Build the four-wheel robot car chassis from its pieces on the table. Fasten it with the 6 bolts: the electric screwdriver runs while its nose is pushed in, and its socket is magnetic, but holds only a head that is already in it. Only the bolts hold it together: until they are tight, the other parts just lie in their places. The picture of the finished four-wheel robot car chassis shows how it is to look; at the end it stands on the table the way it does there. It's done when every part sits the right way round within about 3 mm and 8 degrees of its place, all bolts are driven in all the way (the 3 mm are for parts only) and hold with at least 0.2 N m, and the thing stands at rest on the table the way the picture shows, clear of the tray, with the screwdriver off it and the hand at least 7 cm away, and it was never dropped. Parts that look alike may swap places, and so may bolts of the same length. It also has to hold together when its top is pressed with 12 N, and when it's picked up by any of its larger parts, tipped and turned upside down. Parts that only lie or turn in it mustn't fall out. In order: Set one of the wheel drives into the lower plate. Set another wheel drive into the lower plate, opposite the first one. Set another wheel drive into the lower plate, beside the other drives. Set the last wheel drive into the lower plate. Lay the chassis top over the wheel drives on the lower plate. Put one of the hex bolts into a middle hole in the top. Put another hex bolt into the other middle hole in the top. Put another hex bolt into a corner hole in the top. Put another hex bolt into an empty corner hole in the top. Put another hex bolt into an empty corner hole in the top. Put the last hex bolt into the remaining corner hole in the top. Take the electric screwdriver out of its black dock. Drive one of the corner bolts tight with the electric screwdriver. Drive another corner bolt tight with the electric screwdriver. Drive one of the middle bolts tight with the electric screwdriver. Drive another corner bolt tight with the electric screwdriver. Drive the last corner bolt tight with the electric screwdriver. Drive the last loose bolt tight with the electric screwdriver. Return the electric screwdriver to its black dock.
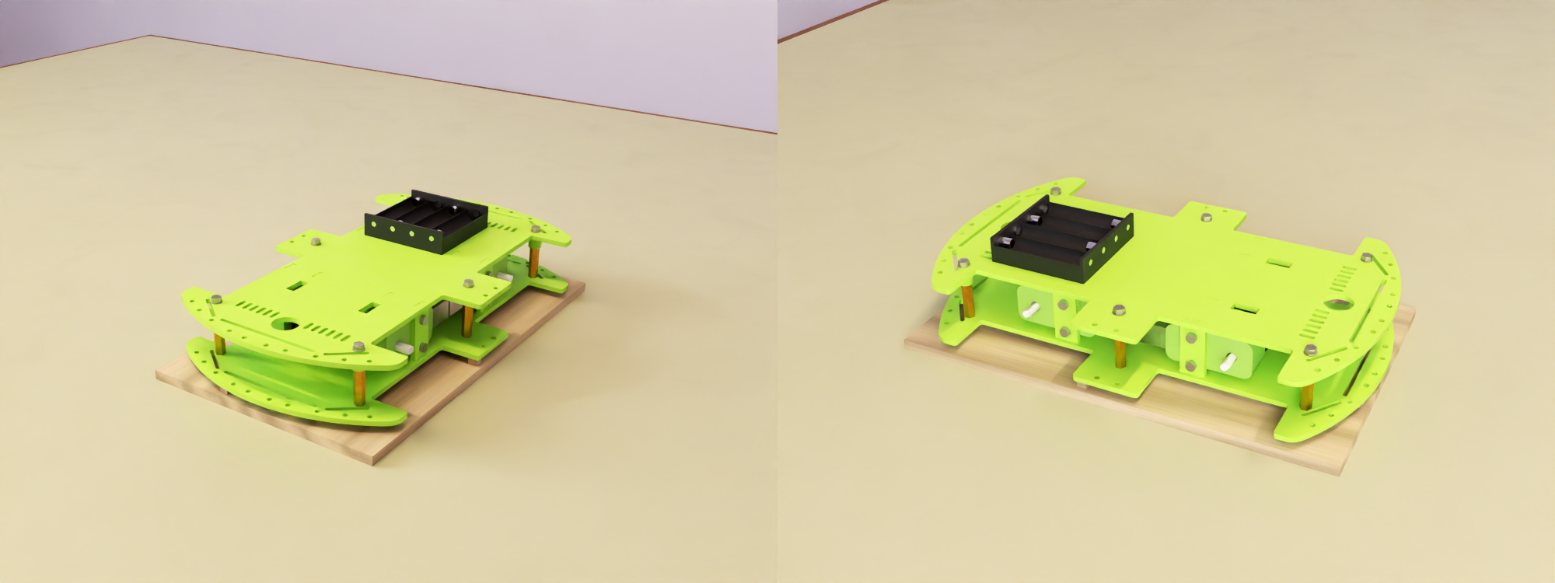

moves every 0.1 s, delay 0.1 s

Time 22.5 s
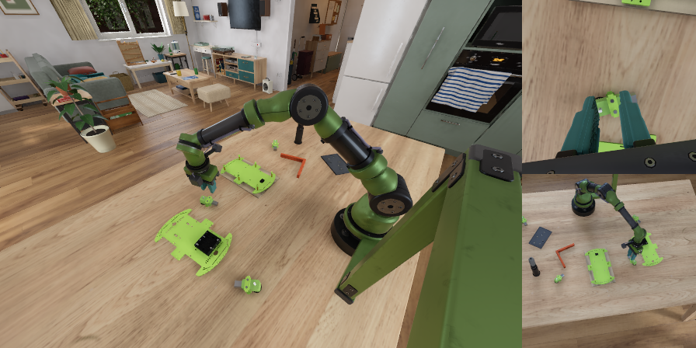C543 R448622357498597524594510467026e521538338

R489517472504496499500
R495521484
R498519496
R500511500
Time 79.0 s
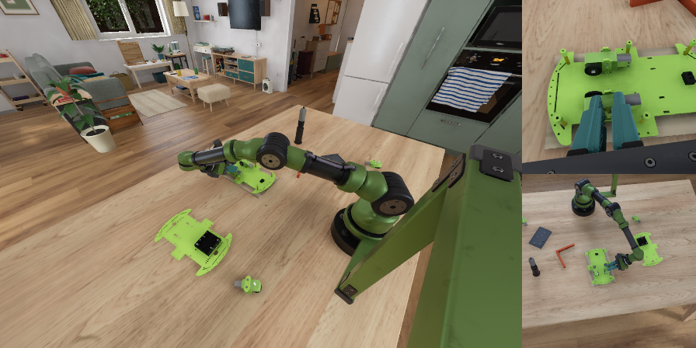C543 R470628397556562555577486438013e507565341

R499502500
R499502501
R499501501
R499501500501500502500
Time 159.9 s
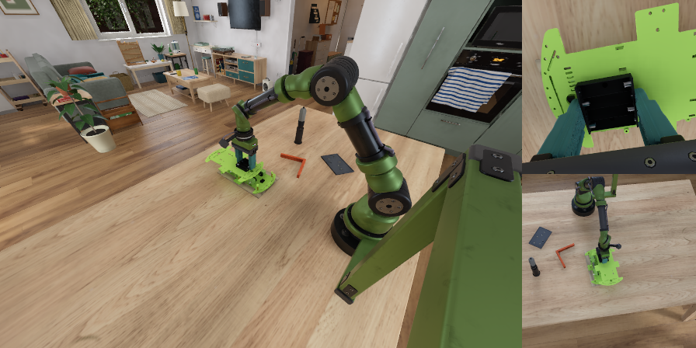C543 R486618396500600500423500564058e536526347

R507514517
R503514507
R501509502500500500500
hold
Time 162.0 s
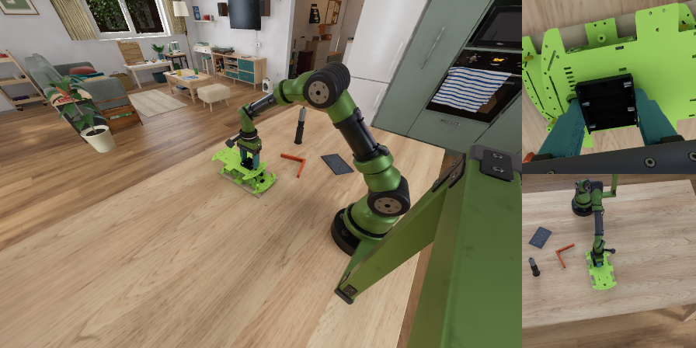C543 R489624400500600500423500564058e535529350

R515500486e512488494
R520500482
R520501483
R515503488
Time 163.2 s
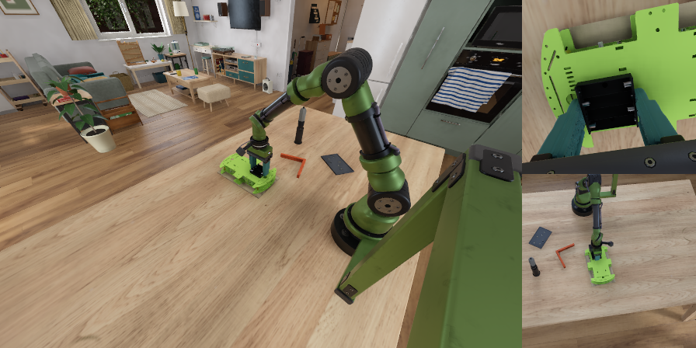C543 R499626391500600500423500564058e541522345

hold
hold
R500500501500500500504
R500500500500500500491
hold
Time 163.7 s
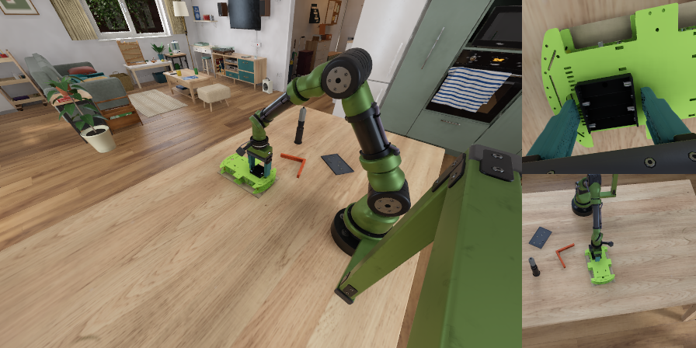C543 R499626391500600500423500564073e541522345

hold
hold
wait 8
R500501499500499500500
hold
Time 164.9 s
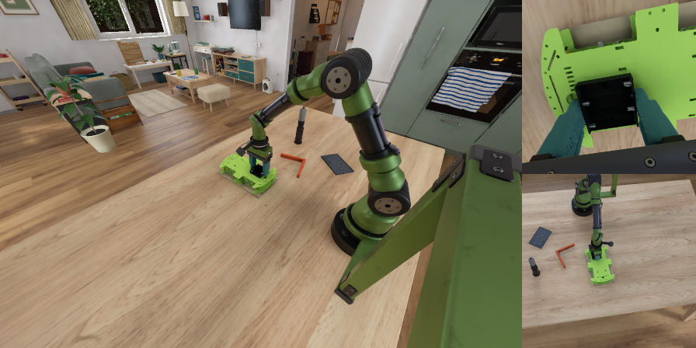C543 R499626391500600500423500564058e541522345

R498501501500500500500
R497501501500501500500
R500500500
R502500499500501500500
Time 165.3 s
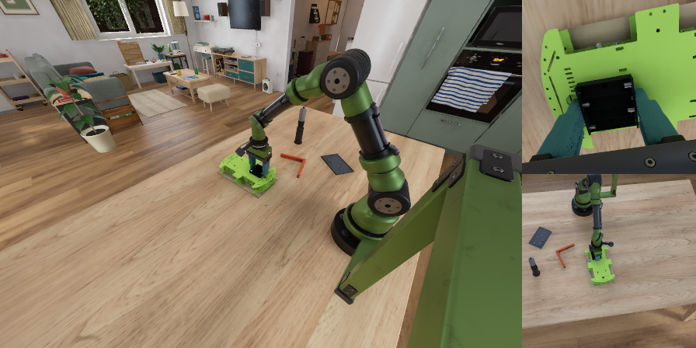C543 R498627391500600500424500564058e540523345

R500500502500500500500
R499500503500499500500
R501500500500498500500
R502500498
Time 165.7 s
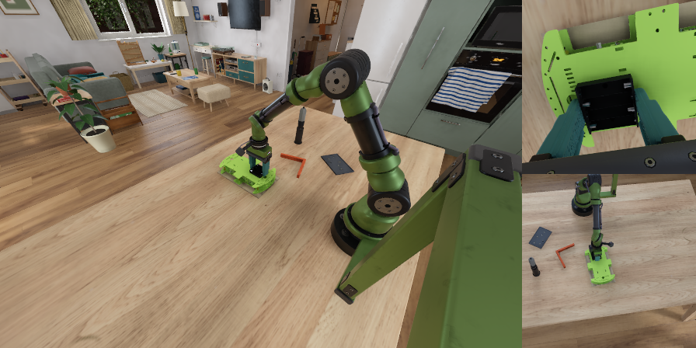C543 R498627392500600500423500564058e541523346

R499500500500501500500
R497500501
R500500501
R502500500
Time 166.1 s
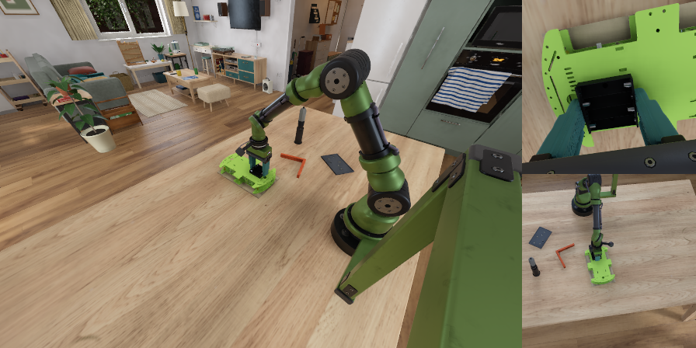C543 R498627391500600500423500564059e540523346

R501501501
R499501501
hold
hold
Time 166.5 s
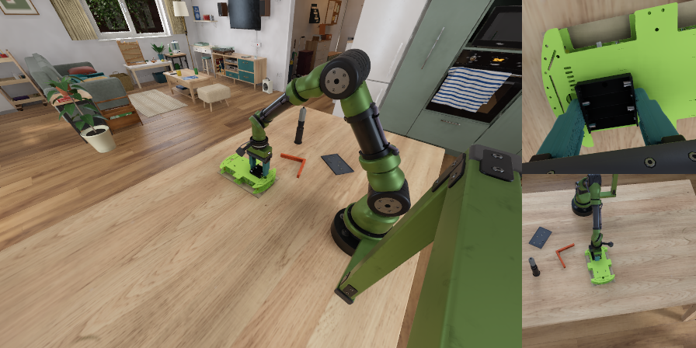C543 R498627392500600500423500564059e540523346

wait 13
R499500500500500500513
hold
hold
R500500500
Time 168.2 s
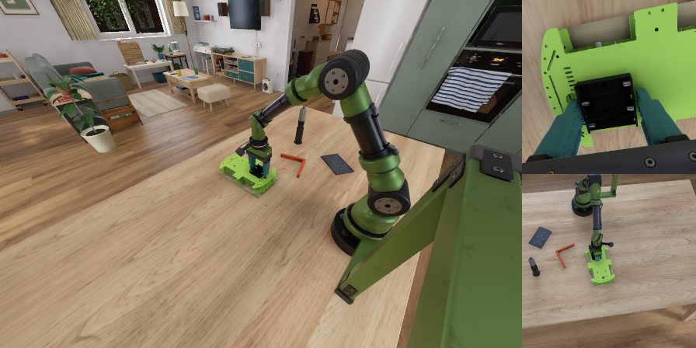C543 R498627392500600500423500564072e540523346

hold
hold
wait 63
R500497500
R499489500
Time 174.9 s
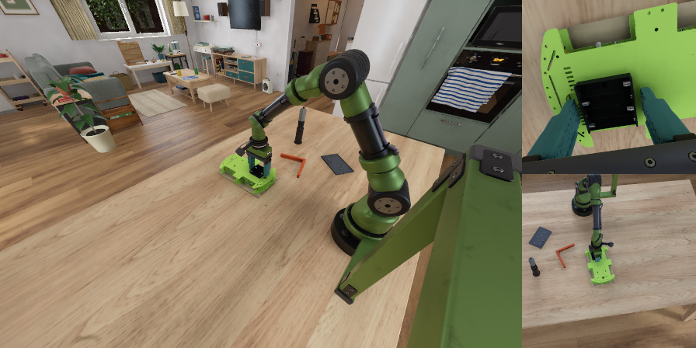C543 R498627392500600500423500564072e540523346

R502481502
R511476506501503501500
R523476511500505501494
R534480515499507500500
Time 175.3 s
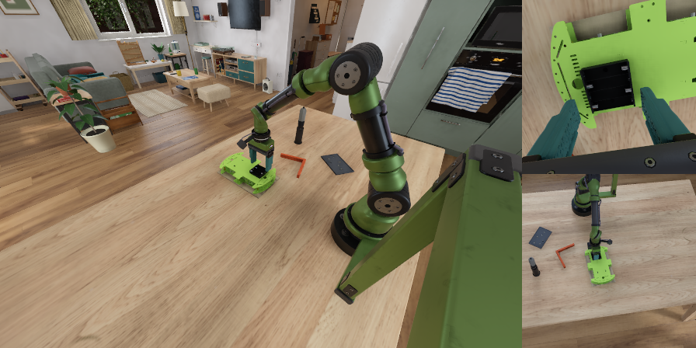C543 R503617394499600500426499567072e546519344

R542485518499508500481
R547490518499509500500
R548492518499510500488
R548493518499510499500
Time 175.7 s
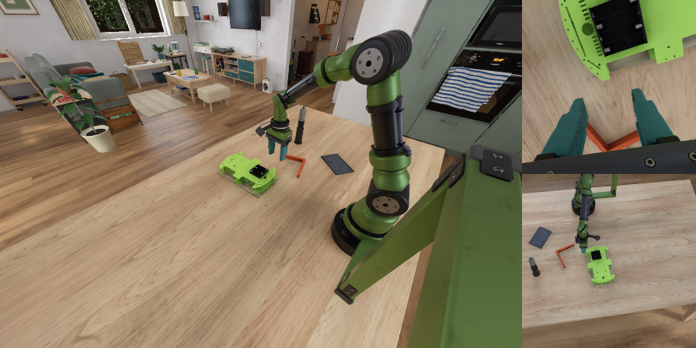C543 R522612401499600499435500576041e555515343

R548494517500509499489
R550496515500509500500
R550497514500510500496
R550496514500510499500
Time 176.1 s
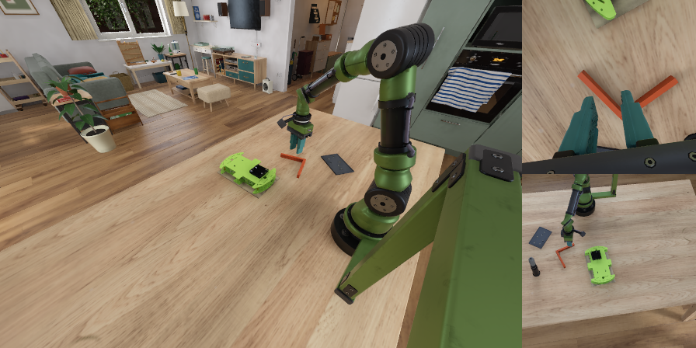C543 R544610408499600499447500585026e562513344

R549495514500510499500
R549495513500510500500
R548495512500510500500
R548494511500510499500
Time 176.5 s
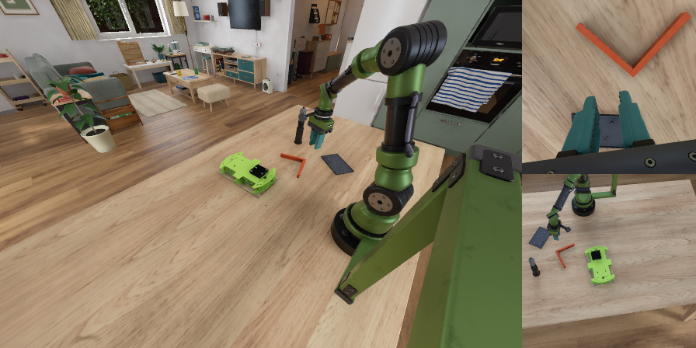C543 R565608413499600499460500592026e567512346

R549494511500510499500
R549495511501509499500
R547497510501509499500
R543499509501508499500
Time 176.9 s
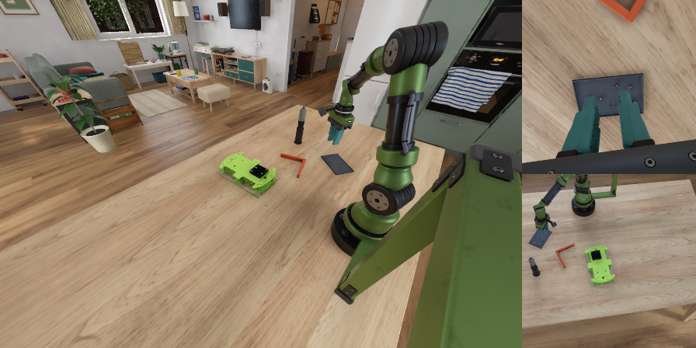C543 R586606417499600500474500596026e571513349

R536503507500507500500
R522509504500504500500
R509514501
R503510500
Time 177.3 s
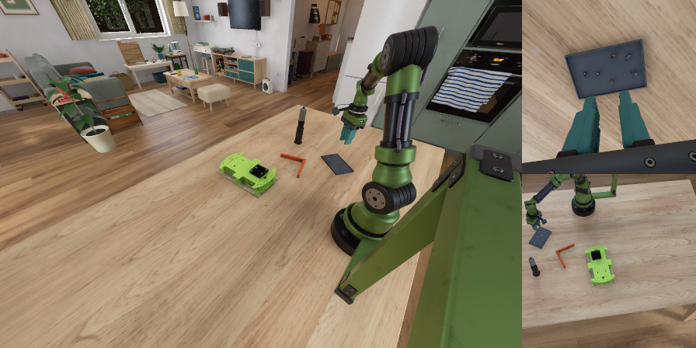C543 R597609418499600500480500598026e572515355

hold
hold
hold
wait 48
R500500500500501500500
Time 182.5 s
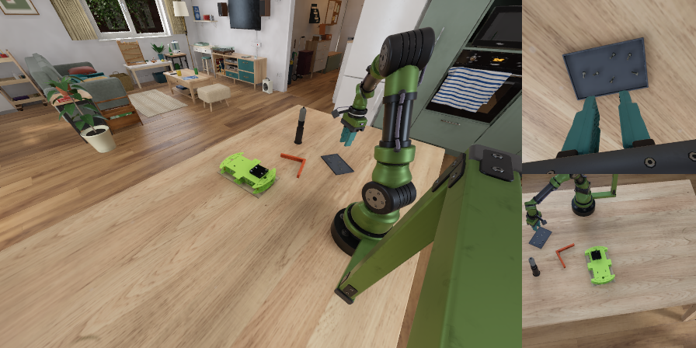C543 R597610418500600500480500598026e572515355

R500502500500504500500
R500506500500508500500
R500509499500514500500
R500512498500520500500
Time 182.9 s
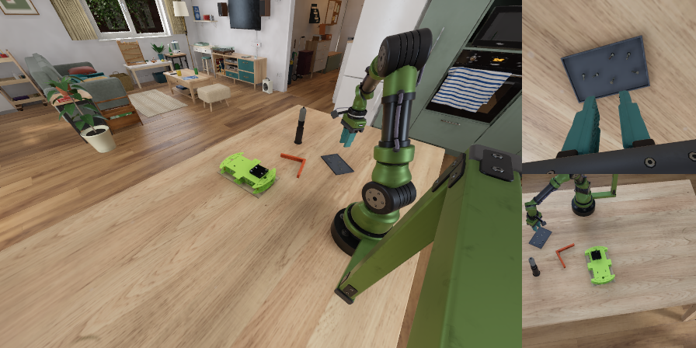C543 R597612418500600500492500600026e571516356

R499515498500525500500
R498517497500528500500
R498517497500530500500
R497517497500530500500
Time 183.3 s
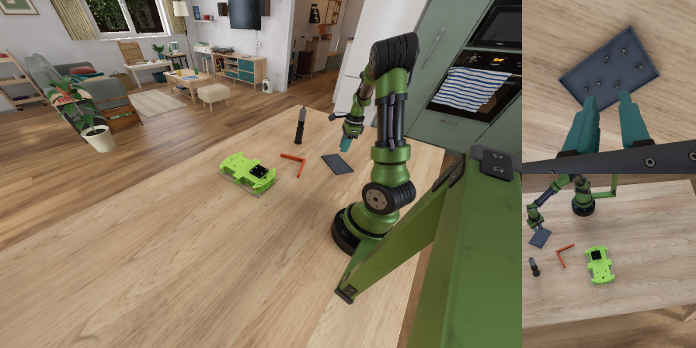C543 R596618417500600500526500596026e569518359

R498518496500530500500
R498518497500530500500
R498517497500529500500
R499515498500526499500
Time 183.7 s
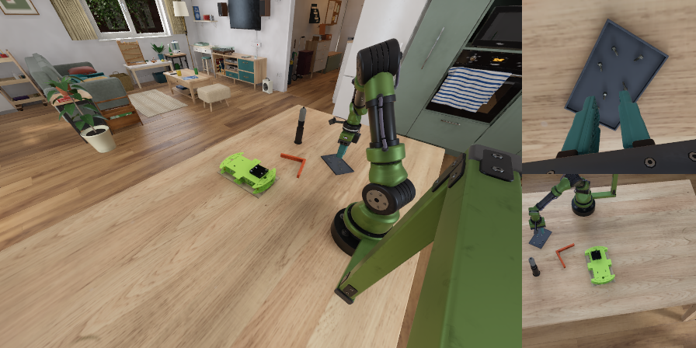C543 R595627416499600500570500572026e563522364

R499514498500520499500
R499514499500514500500
R500511499500508500500
hold
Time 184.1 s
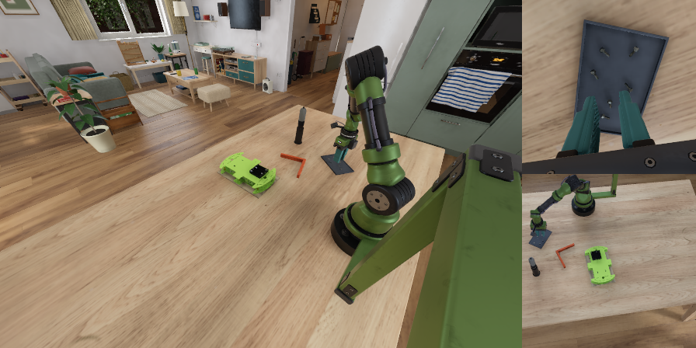C543 R595632415500600500584500555026e560525366

R500501500
hold
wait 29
R500501500500500500486
R499504500
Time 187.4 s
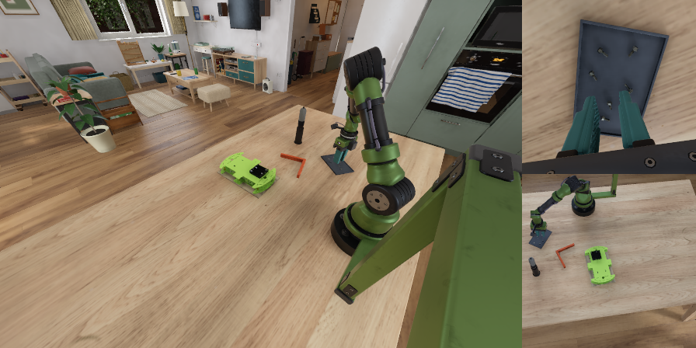C543 R595633415500600500584500554026e560525367

R499507499
R500508499
R501509500
R500509500
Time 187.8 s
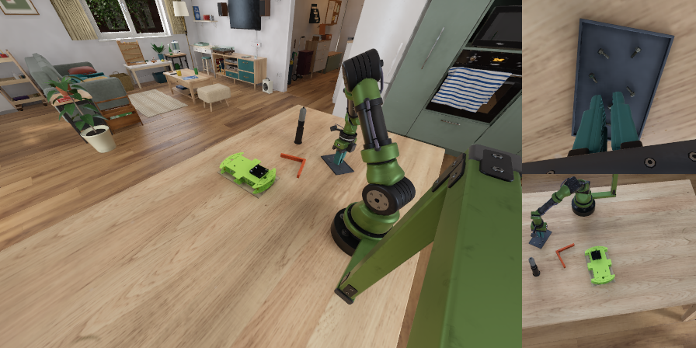C543 R595636415500600500584500554012e560527369

R500507500
R500504499
R500503499
R500501500
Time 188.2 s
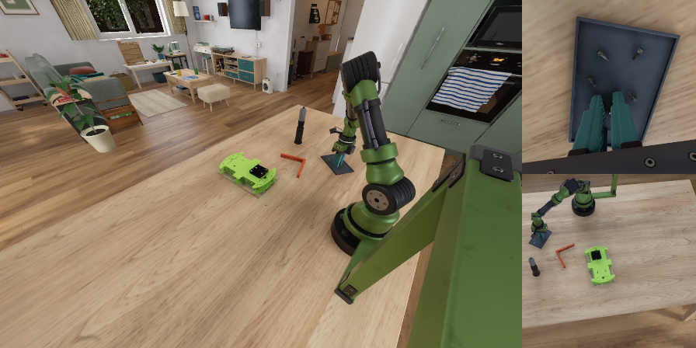C543 R595638415500600500584500554012e560528370

hold
hold
R500500500500500500488
hold
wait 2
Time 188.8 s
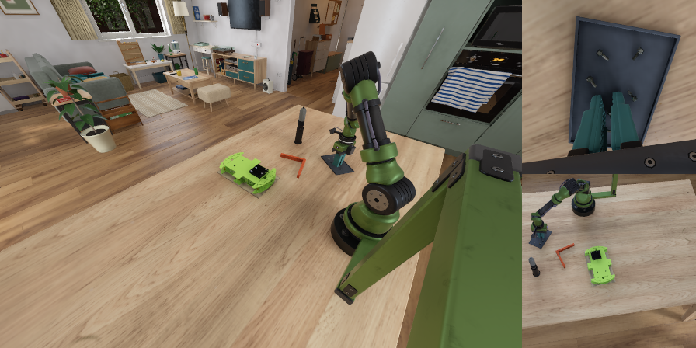C543 R595638415500600500584500554006e560528370

hold
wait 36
R500492500
R500483499
R497477498497494500500
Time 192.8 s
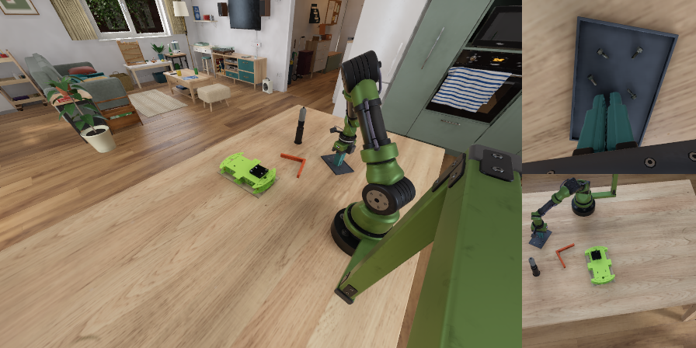C543 R595635415500600500584500554006e560526368

R492477496493486500500
R488485494490480499500
R486495493487476499500
R485500492486473499500
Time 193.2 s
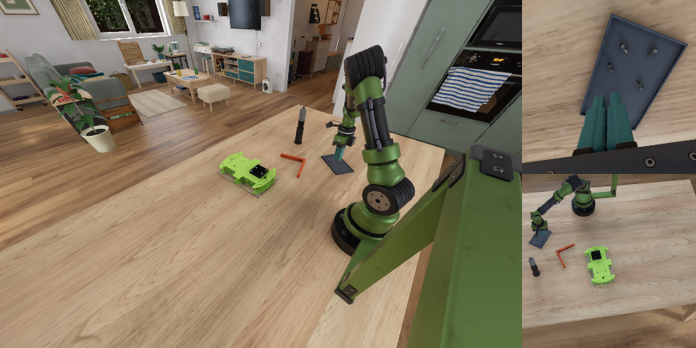C543 R590628413503599487566508574006e558525366

R484500491486473499500
R483499491486473499500
R484499491485473499500
R484499492485473499500
